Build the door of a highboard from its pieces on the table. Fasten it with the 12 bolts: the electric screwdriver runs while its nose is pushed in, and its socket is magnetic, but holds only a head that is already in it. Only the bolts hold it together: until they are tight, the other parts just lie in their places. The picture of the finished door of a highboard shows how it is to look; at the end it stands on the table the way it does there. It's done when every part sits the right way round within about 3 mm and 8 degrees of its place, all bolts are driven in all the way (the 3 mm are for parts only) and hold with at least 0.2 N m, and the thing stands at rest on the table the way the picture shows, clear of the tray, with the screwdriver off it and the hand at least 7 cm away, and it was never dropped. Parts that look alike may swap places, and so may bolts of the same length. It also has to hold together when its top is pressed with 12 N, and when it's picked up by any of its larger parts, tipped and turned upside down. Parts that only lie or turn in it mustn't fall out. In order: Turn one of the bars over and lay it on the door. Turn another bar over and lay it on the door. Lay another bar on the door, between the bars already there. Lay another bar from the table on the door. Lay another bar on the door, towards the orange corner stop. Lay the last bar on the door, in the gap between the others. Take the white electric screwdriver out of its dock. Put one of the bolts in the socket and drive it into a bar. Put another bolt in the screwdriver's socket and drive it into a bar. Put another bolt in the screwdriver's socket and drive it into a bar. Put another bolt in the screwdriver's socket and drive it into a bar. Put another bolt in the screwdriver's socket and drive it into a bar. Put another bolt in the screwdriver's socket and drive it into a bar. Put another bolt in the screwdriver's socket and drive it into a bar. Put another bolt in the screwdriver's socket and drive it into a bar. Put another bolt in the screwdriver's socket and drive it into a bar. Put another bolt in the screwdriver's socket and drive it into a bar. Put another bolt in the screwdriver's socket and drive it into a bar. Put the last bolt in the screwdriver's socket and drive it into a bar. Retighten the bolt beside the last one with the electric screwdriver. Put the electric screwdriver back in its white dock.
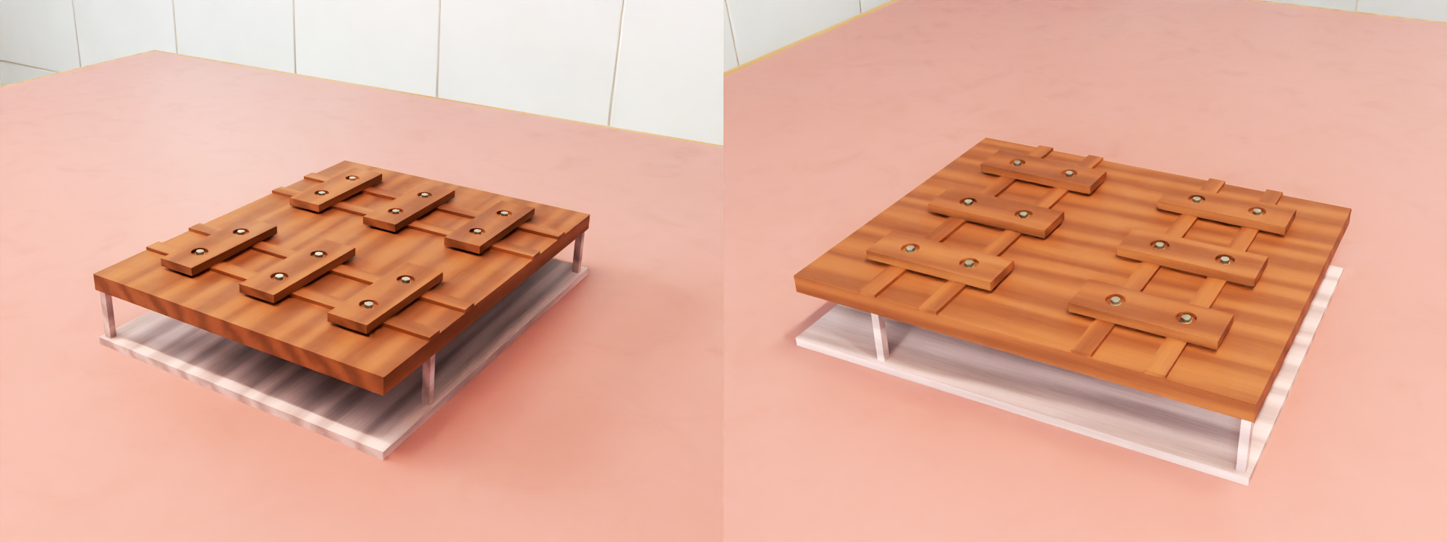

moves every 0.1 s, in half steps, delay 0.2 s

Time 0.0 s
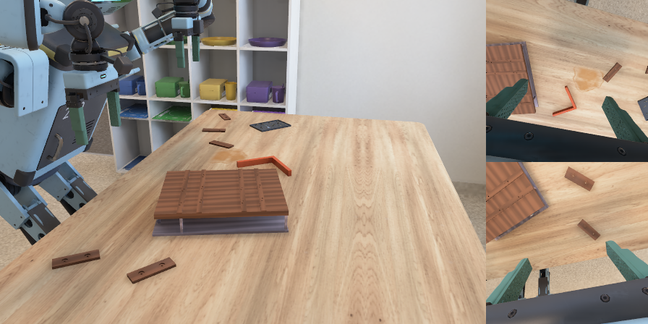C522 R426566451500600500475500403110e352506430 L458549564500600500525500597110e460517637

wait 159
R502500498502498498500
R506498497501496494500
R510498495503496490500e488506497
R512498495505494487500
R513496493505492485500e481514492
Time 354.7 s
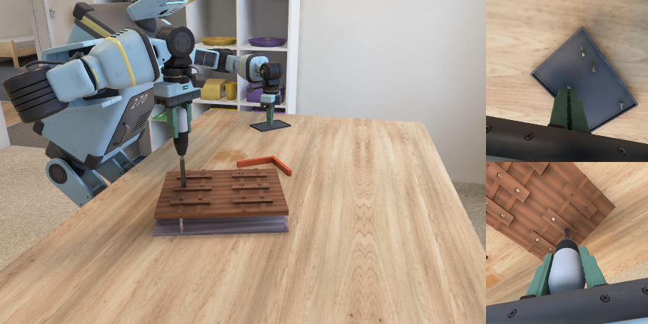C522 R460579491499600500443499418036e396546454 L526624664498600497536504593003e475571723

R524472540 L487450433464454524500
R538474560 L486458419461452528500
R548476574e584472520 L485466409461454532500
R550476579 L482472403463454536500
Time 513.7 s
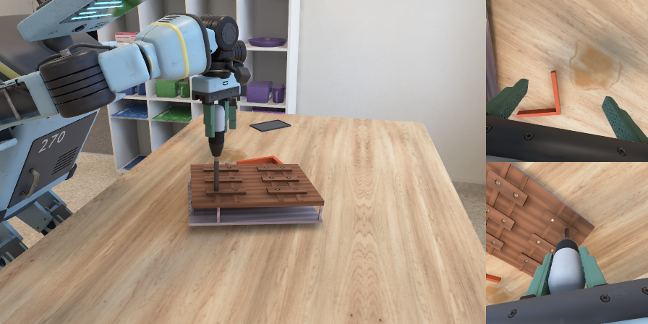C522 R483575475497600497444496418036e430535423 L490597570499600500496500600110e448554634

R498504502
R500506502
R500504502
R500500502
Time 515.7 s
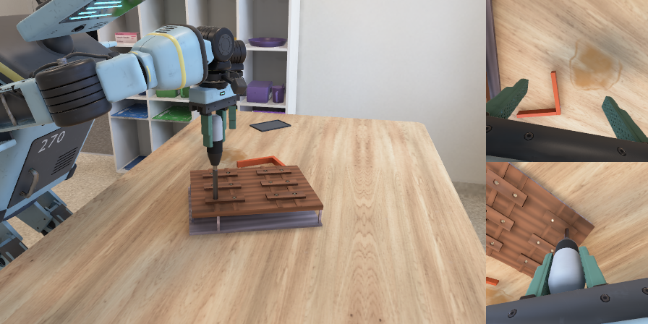C522 R482579474499600499443498418036e429537420 L489596570499600500496500600110e448554634

hold
hold
hold
hold
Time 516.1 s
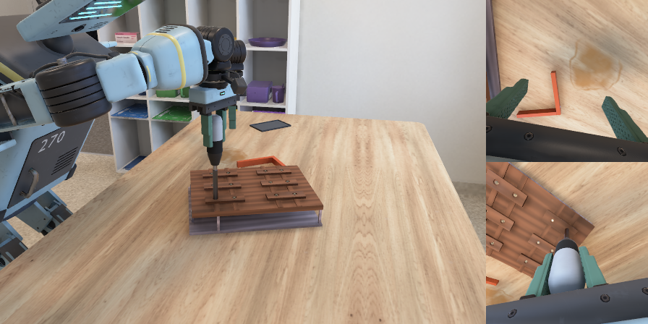C522 R482579474499600499443498418036e429537420 L489596570499600500496500600110e448554634

hold
hold
hold
hold
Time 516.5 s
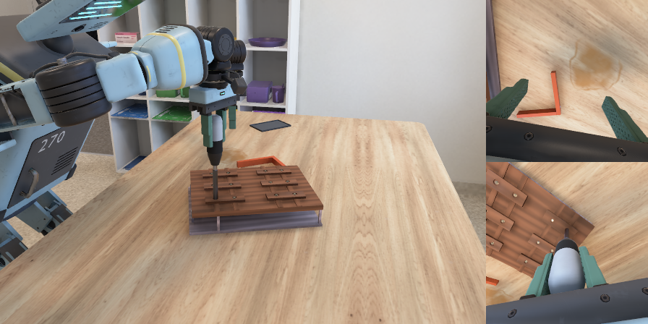C522 R482579474499600499443498418036e429537420 L489596570499600500496500600110e448554634

hold
hold
hold
hold
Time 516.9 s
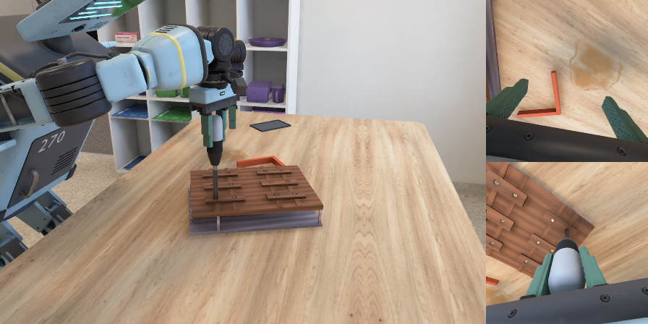C522 R482579474499600499443498418036e429537420 L489596570499600500496500600110e448554634

hold
hold
hold
hold
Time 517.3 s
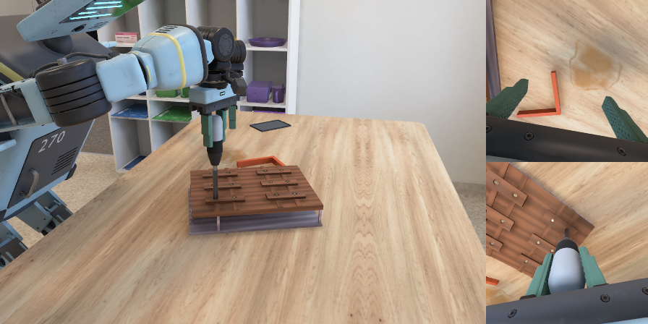C522 R482579474499600499443498418036e429537420 L489596570499600500496500600110e448554634

hold
hold
hold
L500500498500498500460
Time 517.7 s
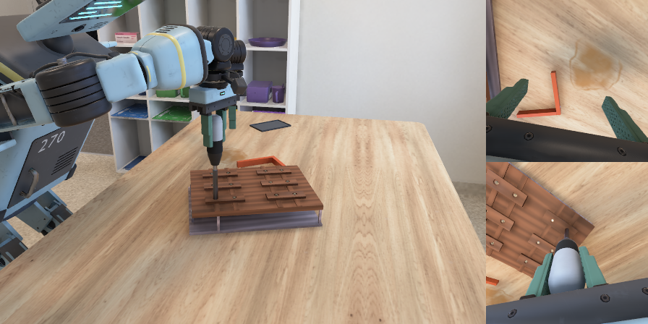C522 R482579474499600499443498418036e429537420 L489596570499600500496500600110e448554634

R500498502 L499502486496492500460
L495504466490484501460
R498500502 L492506439482472502460
L489510417476462504460
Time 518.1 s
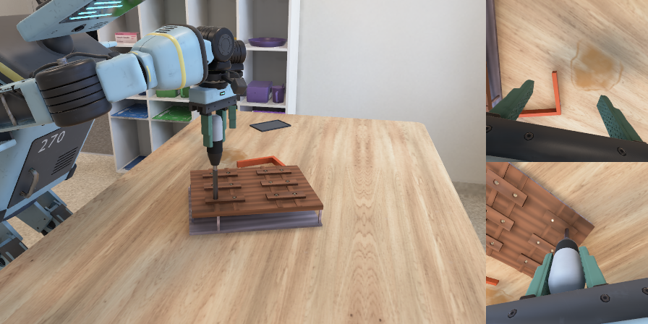C522 R482580474499600499443499418036e429538420 L489597567499600498491502600080e449554633

R498498500 L486514401471456509460
L485514391467452513460
R498500500 L487512389468450517471e525514467
L487512389470450519500
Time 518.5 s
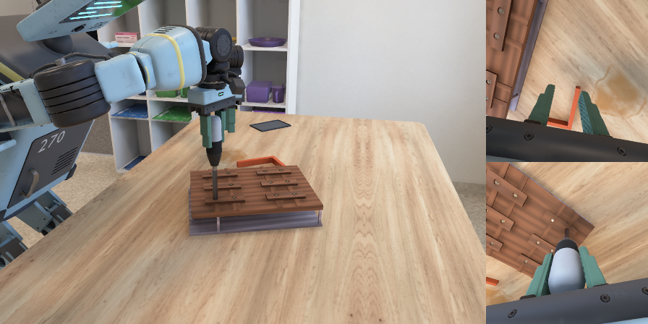C522 R481580474500600499443499418036e429538419 L487599548498598479462519591022e454558627

L487510389468452521500
R500498500 L487508389468452523500
L489508389469454527500e522526458
L489510389469456531500
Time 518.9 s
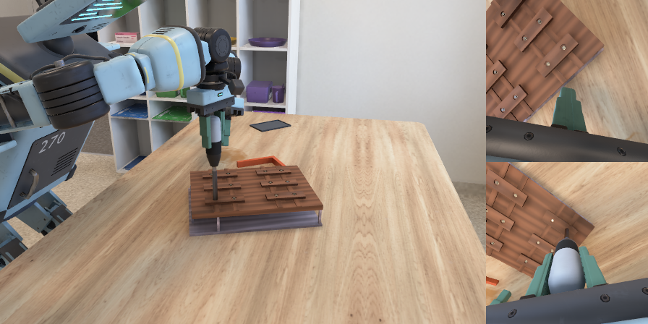C522 R481580474500600499443499418036e429538419 L484602523496590456428528564000e460562618

L489512391469458533500
L487516393469460535500
L490520403471464535500e511540455
L492522418475470531500
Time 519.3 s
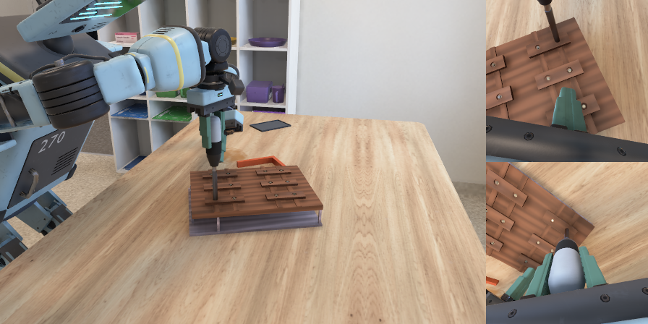C522 R481580474500600499443500418036e429538419 L481604499494576435407518531000e464570607

L495520446482478522500
L497516470487486513500
L501508488495494507500
hold
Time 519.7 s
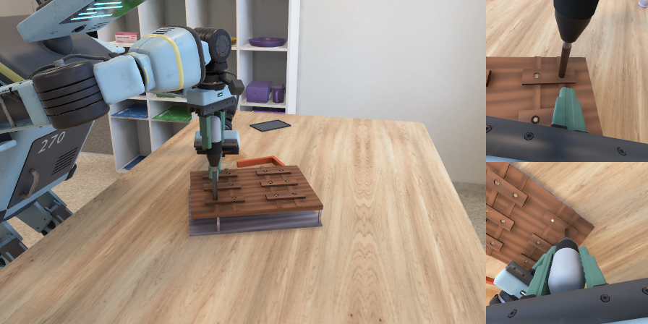C522 R481580474500600499443500418036e429538419 L479608483494563423400501510000e465577601

L500500500
hold
hold
hold
